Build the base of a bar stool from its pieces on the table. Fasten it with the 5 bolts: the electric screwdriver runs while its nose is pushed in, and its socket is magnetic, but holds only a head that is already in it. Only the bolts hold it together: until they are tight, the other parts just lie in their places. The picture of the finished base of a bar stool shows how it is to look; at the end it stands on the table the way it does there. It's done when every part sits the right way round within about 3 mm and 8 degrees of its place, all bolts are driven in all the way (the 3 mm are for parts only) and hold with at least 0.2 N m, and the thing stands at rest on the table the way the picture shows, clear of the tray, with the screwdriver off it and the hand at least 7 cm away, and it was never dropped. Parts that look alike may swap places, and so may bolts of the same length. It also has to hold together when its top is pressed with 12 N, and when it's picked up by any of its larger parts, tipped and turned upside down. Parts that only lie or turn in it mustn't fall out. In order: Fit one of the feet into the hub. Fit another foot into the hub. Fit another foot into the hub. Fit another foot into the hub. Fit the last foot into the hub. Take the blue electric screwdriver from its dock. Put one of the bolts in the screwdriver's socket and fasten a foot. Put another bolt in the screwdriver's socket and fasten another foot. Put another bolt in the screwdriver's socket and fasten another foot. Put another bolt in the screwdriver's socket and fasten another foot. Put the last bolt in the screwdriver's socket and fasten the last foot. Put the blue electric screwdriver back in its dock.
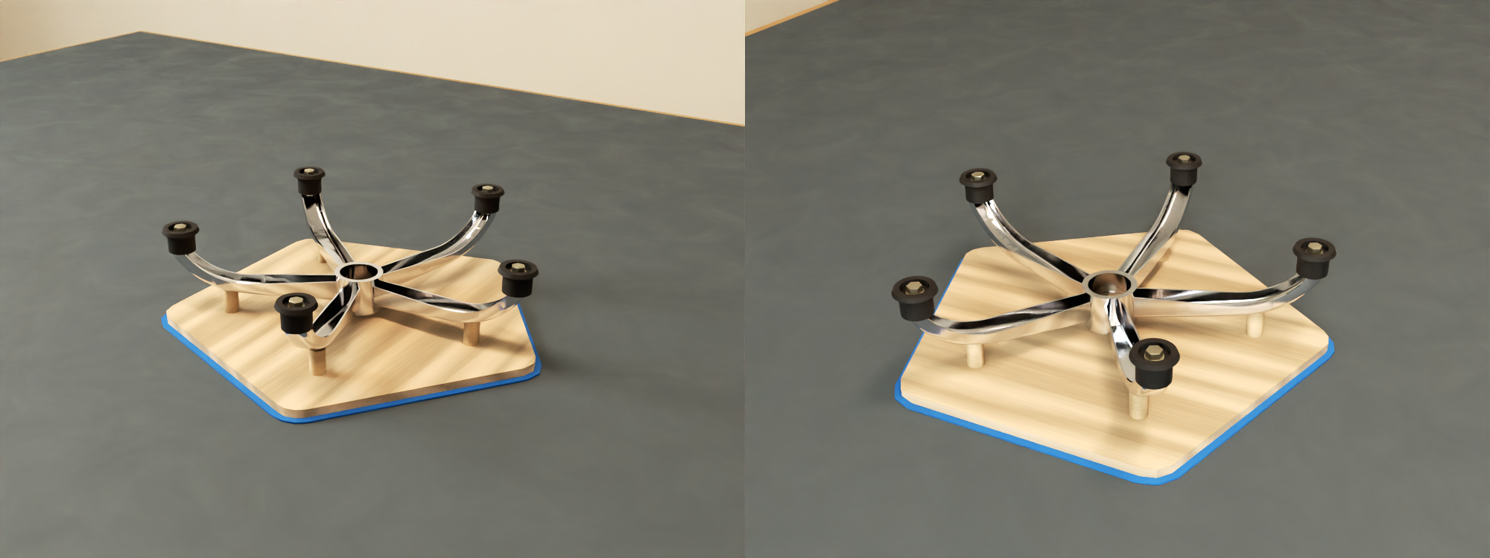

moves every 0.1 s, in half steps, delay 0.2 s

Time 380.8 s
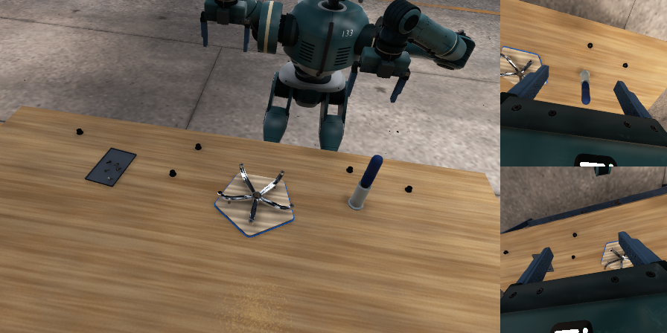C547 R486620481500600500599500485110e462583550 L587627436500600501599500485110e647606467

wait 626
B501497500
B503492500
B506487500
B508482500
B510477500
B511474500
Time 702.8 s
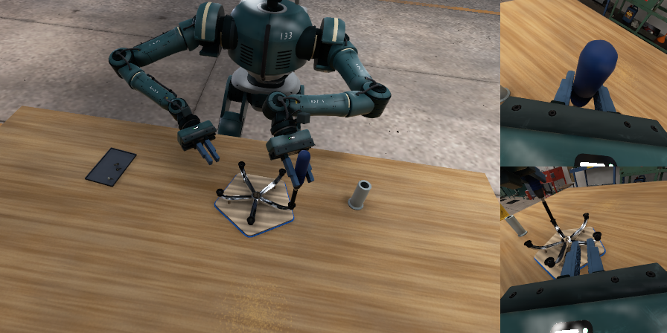C547 R482676416556522420418500443013e396656511 L541657381534547419408500461031e594636447

L501512498
L501514498
hold
L501514498
hold
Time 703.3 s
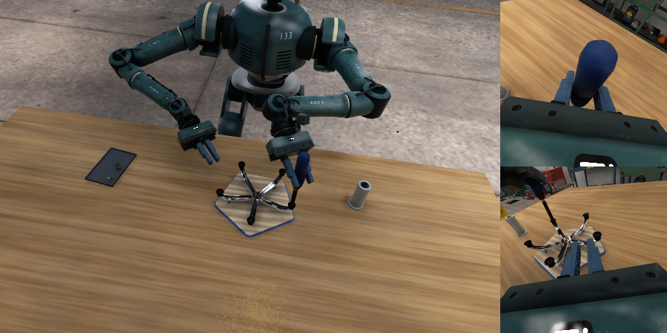C547 R482676417556522420418500443013e396656511 L541658381535547419408500461031e594637447

L502514496
hold
L502516496
hold
hold
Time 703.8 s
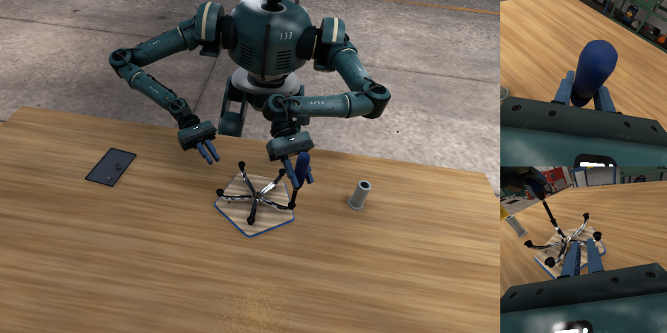C547 R482676417556522420418500443013e396656511 L541658381534547419408500461031e594637447

hold
hold
hold
L501514498
hold
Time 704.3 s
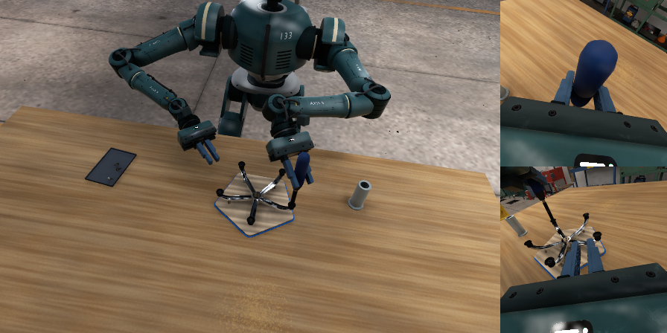C547 R482676417556522420418500443013e396656511 L541658381534547419408500461031e594637447

L502516496
hold
hold
hold
hold
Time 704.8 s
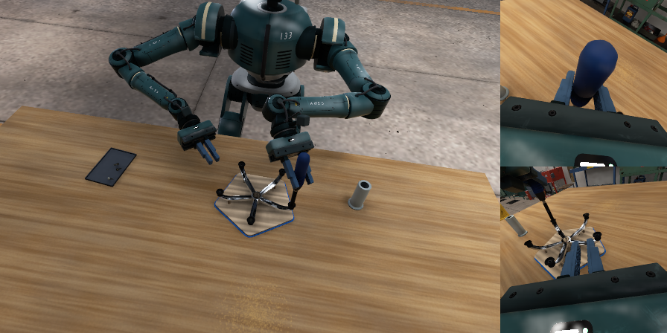C547 R482676417556522420418500443013e396656511 L541658381534547419408500461031e594637447

hold
L501514498
L499514497
hold
hold
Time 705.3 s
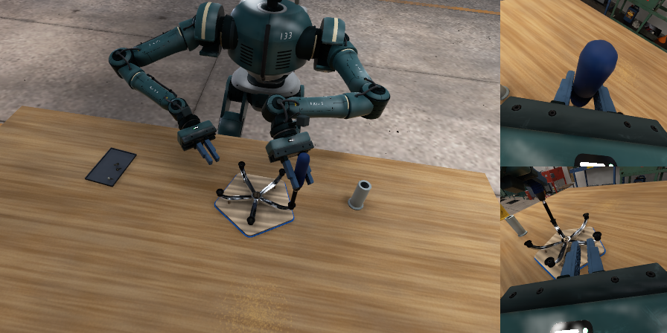C547 R482676417556522420418500443013e396656511 L541659381535547419408500461031e594637447

hold
Le496554505
hold
hold
hold
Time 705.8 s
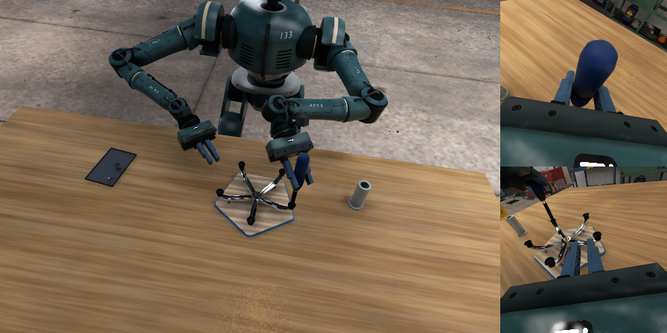C547 R482676417556522420418500443013e396656511 L541659381535547419408500461031e593641447

hold
hold
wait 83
R498496499497498501500
R493490501492494503500 L501510498
R478484500481488507500 L501504498
